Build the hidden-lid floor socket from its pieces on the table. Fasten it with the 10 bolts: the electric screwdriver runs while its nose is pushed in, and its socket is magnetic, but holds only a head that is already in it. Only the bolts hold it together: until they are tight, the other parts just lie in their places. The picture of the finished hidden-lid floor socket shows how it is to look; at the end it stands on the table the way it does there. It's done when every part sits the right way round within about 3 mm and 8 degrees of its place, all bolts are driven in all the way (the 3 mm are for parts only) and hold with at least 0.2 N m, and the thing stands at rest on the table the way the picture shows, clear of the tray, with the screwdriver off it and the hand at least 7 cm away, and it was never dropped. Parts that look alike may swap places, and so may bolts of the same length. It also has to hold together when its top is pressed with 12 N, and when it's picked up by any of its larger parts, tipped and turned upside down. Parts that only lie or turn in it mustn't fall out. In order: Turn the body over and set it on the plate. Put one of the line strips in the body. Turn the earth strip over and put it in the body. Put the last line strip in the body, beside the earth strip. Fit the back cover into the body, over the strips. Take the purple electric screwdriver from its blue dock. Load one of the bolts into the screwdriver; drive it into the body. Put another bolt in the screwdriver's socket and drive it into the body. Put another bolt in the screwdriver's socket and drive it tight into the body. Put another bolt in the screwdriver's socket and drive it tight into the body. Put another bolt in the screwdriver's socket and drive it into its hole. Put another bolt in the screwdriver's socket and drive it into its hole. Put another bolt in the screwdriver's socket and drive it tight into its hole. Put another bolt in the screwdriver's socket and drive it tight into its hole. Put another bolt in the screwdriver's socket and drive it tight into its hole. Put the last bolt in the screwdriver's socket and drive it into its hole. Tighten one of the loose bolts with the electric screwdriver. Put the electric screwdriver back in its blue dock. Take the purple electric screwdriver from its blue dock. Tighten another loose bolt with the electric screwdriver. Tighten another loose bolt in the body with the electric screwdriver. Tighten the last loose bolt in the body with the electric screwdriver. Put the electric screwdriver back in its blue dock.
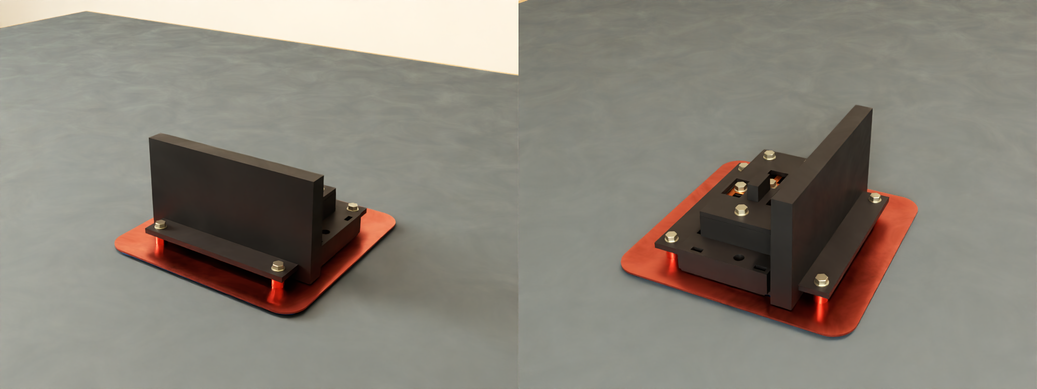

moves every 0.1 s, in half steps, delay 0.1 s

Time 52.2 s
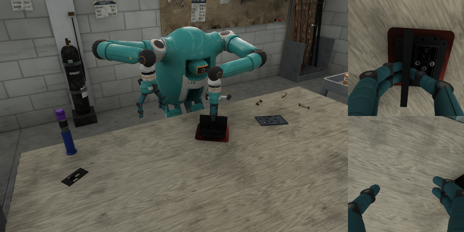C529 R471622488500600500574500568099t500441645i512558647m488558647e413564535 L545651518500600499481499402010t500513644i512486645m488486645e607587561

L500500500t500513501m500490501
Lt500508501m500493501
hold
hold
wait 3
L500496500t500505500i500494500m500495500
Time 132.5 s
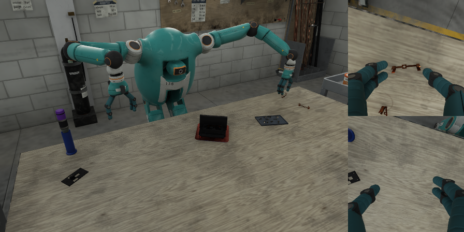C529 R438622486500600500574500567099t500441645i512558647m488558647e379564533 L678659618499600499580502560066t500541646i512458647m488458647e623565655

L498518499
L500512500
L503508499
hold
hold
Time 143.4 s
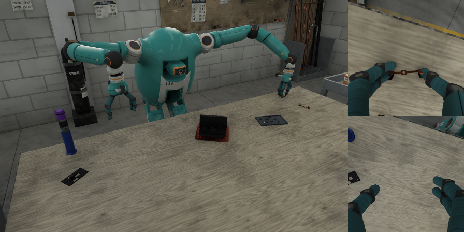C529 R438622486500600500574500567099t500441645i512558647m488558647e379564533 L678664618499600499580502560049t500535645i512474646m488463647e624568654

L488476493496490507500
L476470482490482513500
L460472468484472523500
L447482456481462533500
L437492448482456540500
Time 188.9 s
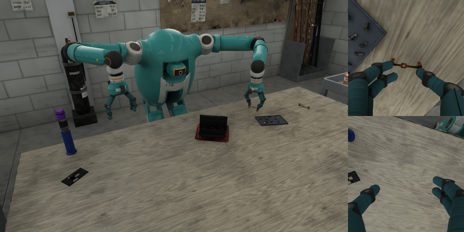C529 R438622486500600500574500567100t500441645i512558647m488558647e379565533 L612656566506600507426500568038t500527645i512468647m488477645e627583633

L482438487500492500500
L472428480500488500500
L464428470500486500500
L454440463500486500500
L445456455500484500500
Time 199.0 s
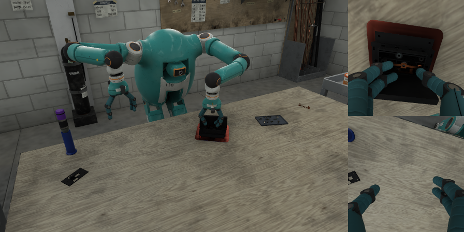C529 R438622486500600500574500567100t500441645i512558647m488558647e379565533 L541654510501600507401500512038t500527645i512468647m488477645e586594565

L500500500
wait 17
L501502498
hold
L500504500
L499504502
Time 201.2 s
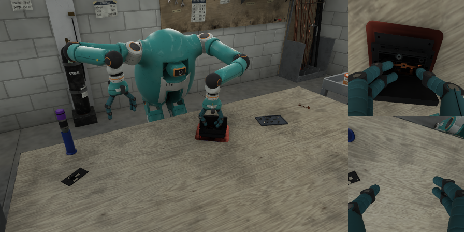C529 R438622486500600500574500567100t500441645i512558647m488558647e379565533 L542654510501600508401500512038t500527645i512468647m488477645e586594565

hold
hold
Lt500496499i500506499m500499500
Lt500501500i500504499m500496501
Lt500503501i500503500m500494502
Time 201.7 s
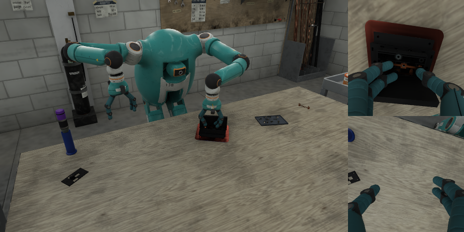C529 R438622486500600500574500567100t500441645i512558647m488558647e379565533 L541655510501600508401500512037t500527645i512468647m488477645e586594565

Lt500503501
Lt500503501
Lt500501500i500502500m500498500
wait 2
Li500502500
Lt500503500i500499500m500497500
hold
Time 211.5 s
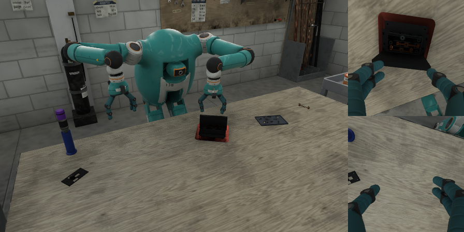C529 R438622486500600500574500567100t500441645i512558647m488558647e379565533 L543638517501600507401500513077t500546646i512452647m488452647e592586568

L548492516499516502500t500505500i500499500m500498500
L567504524499522502500
L581512527499526502500
L589514530499528502500
L592516532499528502500
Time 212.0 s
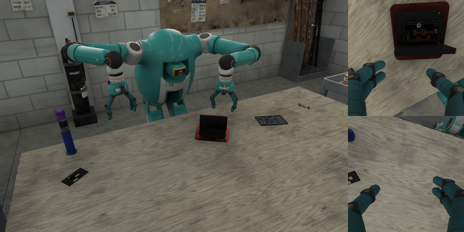C529 R438622486500600500574500567100t500441645i512558647m488558647e379565533 L563638524500600505406498535079t500548646i512453647m488452647e607585581

L594518533499528502500
L597522532499528502500
L596526529499528502500
L594526528499528502500
L592522529499528502500
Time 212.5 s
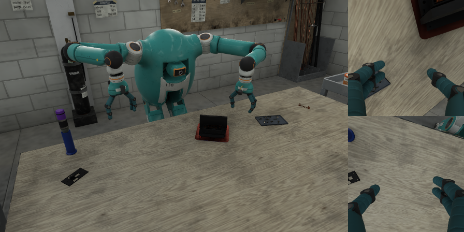C529 R438622486500600500574500567100t500441645i512558647m488558647e379565533 L587644532500600504417497556079t500549646i512452647m488452647e617586595

L593520530497528501500
L592518529497528501500
L593518527499528502500
L588522527499530502500
L582520526497528501500
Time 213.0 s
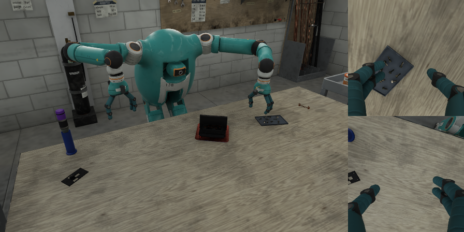C529 R438622486500600500574500567100t500441645i512558647m488558647e379565533 L612649540499600502435497576079t500549646i512452647m488452647e623585611

L575514522497524501500
L558510515497518501500
L538508510500510500500
L519504506500506500500
L507502504
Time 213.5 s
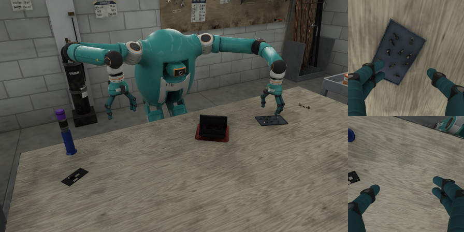C529 R438622486500600500574500567100t500441645i512558647m488558647e379565533 L629653544498600501450498587079t500549646i512452647m488452647e625585618

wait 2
L500500500
hold
B500503500
B500508500
B500512500
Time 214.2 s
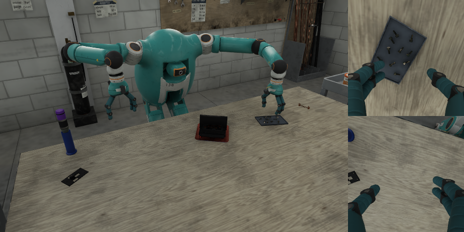C529 R438623486500600500574500567100t500441645i512558647m488558647e380565533 L629653545498600501450498587079t500549646i512452647m488452647e626585618

B500516500
B500520500
B500524500
B500527499
B500530499
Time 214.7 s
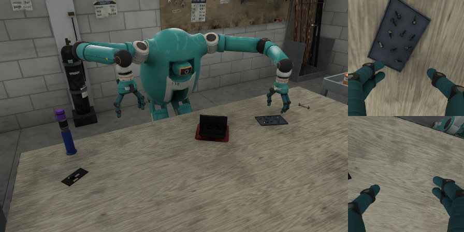C529 R448622491500600500574500567100t500441645i512558647m488558647e388565537 L639653549498600501450498587079t500549646i512452647m488452647e635585622

B500533500
B500534500
B500535500
B500537500
B500537500
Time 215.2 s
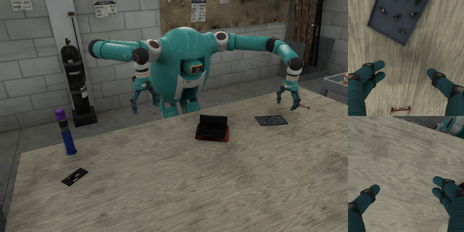C529 R467622499500600500574500567100t500441645i512558647m488558647e408565546 L658653557498600501450498587079t500549646i512452647m488452647e655585631

B500537499
B500537499
B500535500
B500534500
B500531500
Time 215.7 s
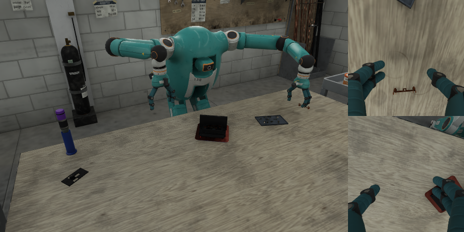C529 R483622507500600500574500567100t500441645i512558647m488558647e423565553 L675653565498600501450498587079t500549646i512452647m488452647e670585638

B500529500
B499527500
B499523499
B500519499
B500515500
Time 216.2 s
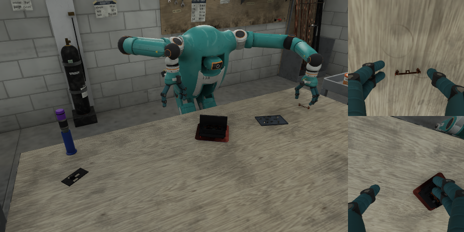C529 R496622513500600500574500567100t500441645i512558647m488558647e437565560 L688653571498600501451498587079t500549646i512452647m488452647e684585644

B500512500
B500507500
hold
hold
hold
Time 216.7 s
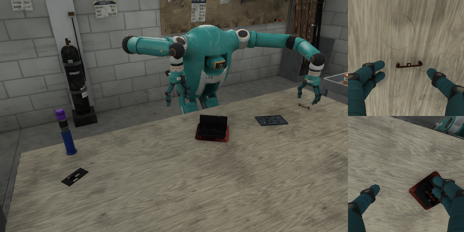C529 R500622515500600500574500567100t500441645i512558647m488558647e442565562 L692653572498600501451498587079t500549646i512452647m488452647e689585646

hold
hold
hold
hold
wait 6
L502498505
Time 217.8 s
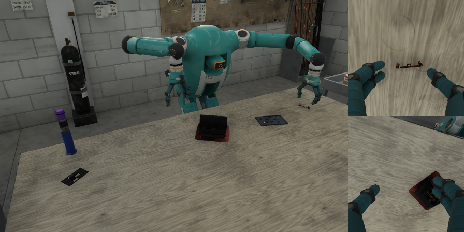C529 R500622515500600500574500567100t500441645i512558647m488558647e442565562 L691653572498600501451498587079t500549646i512452647m488452647e689585646

L505496512
L506496515
L506500515
hold
L501502503
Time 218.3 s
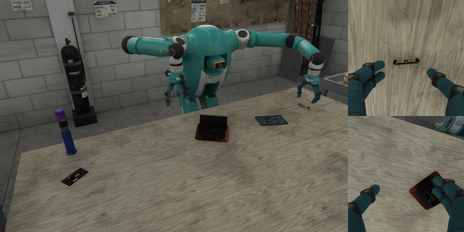C529 R500622515500600500574500567100t500441645i512558647m488558647e442565562 L693652575498600501451498587079t500549646i512452647m488452647e689584649

hold
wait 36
L498502499t500499500
L498508499t500495500i500503500m500503500
L497518498498500499500t500491500i500506500m500506500
L494530494497502498500t500490500i500507500m500507500
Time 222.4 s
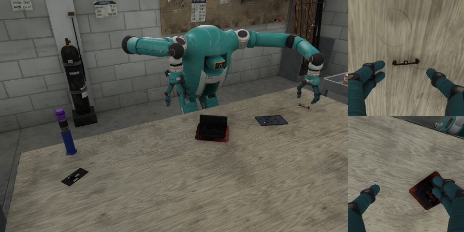C529 R500622515500600500574500567100t500441645i512558647m488558647e442565562 L692654575498600500451499587073t500545646i512454647m488454647e689585649

L492538493498504496500t500502500i500499500m500499500
L493538496i500497500m500498500
L496532500498502499500t500507500m500497500
L499522502
L500514500
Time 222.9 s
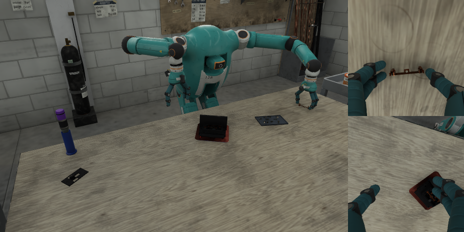C529 R500622515500600500574500567100t500441645i512558647m488558647e442565562 L691663574500600499453501588075t500546646i512454647m488455647e689588648

hold
L500502500
hold
Lt500495500i500505500m500505500
L500500500t500488500i500512500m500512500
Lm500512500
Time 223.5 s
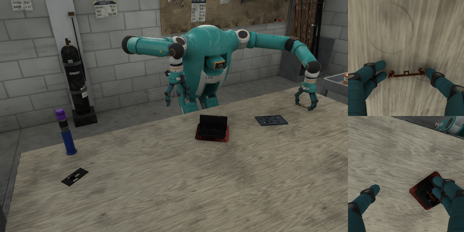C529 R500622515500600500574500567100t500441645i512558647m488558647e442565562 L691664574500600499453501588072t500545646i512456647m488456647e689589648

Lt500489500i500511500m500511500
Lt500499500i500500499m500501500
Lt500496499i500500499m500504499
Lt500493498i500501499m500507498
Lm500507499
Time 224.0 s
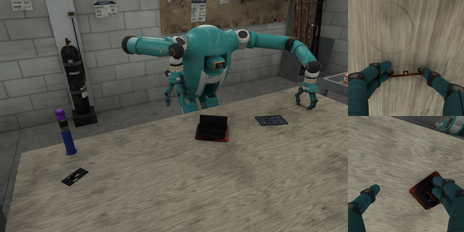C529 R500622515500600500574500567100t500441645i512558647m488558647e442565562 L691664574500600499453501588058t500538646i512465646m488462647e689589648

Lt500491499i500505500m500510499
Lm500511499
Li500504500m500512499
Lt500491499m500513499
Li500502500
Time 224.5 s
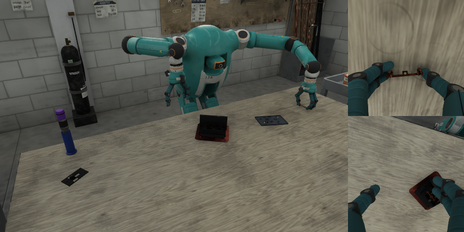C529 R500622515500600500574500567100t500441645i512558647m488558647e442565562 L691664574500600499453501588054t500536645i512470646m488461647e689589648

hold
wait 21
L500494500500498500500
L499484502500496500500
L497474501498486503500t500492499m500513498
L497472501496472507500t500491499i500501500m500514498
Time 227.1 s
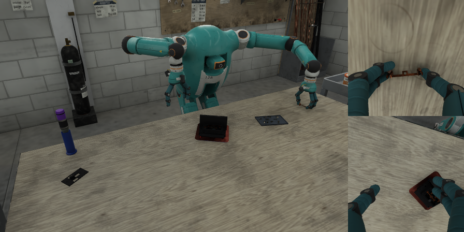C529 R500622515500600500574500567100t500441645i512558647m488558647e442565562 L691663574500600499451501587052t500536645i512472646m488461647e689588648

L499476502497456510500
L497484501498444515500
L496492500499438518500
L494498499501434519500
L491500500501432519500
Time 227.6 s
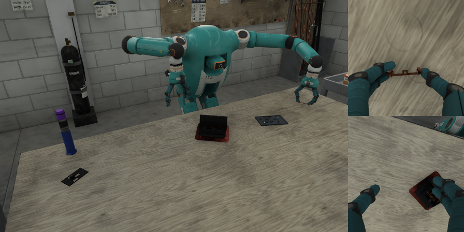C529 R500622515500600500574500567100t500441645i512558647m488558647e442565562 L689657574489599494416494553052t500536646i512472646m488461647e689587652

L489498499503432520500
L489498499504432521500
L490500497507432520500
L490498497511434522500e501496503
L491500500513436526500
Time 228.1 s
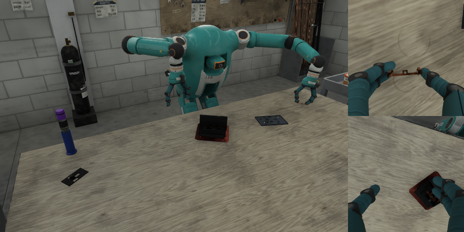C529 R500622515500600500574500567100t500441645i512558647m488558647e442565562 L687657574477597487403477497052t500536646i512472646m488461647e690587654

L492500498513436526500
L489500499514436524500
L488500500516436525500
L489500499515436527500
L489498499517436526500
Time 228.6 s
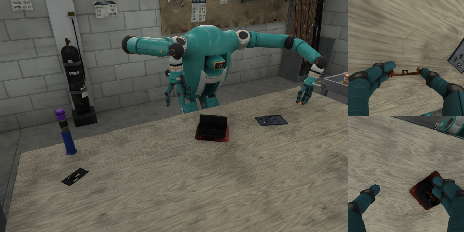C529 R500622515500600500574500567100t500441645i512558647m488558647e442565562 L683656573464591481431460440052t500536646i512472646m488461647e690587656

L489498499521440528500
L487500499524442530500
L488500498526442531500
L488498498526442531500
L489498499525444533500
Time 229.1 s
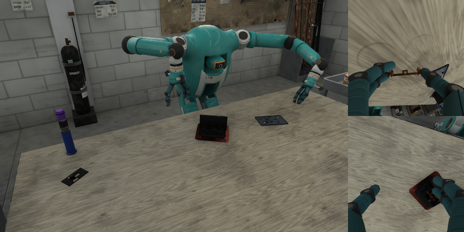C529 R500622515500600500574500567100t500441645i512558647m488558647e442565562 L680656572452584475488466407052t500536646i512472646m488461647e690588657

L489500499527444534500
L489502499530444533500e501496503
L489500499531446534500
L489498499531450534500
L488502500535454536500
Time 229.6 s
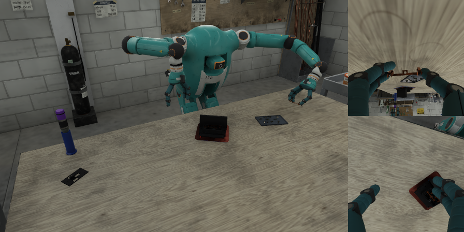C529 R500622515500600500574500567100t500441645i512558647m488558647e442565562 L676655572441574467549501413052t500536646i512472646m488461647e690588658

L488502498538454538500
L488500498538454538500
L489500499538454538500
L491500500538454538500
L492500498540456539500
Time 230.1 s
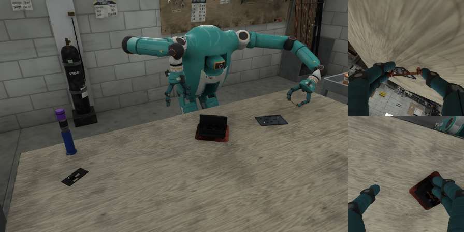C529 R500622515500600500574500567100t500441645i512558647m488558647e442565562 L673655571431563464571550450052t500536646i512472646m488461647e690590658

L490502497542460540500
L488504498542464540500
L488502498545466539500
L488500498547466543500
L490498497545466542500
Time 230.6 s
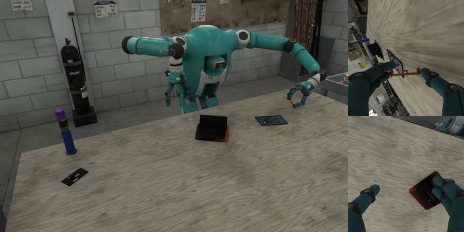C529 R500622515500600500574500567100t500441645i512558647m488558647e442565562 L670655570424551460557582498052t500536646i512472646m488461647e689593656

L489500499545468542500
L488500498547470543500
L488502498547470543500
L488502498549474544500
L488502500549476544500
